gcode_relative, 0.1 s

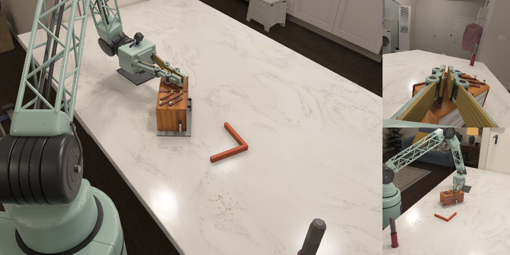R 624 -103 137, -45 -89 -6, -90 44 2, 6. Base. Camera -384 -426 822, 73 20 -65, 26 -97 0

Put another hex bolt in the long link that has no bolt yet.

G91 G1 X0.0 Y0.1 Z-1.0 A0.0 B0.0 C0.0 S5.4
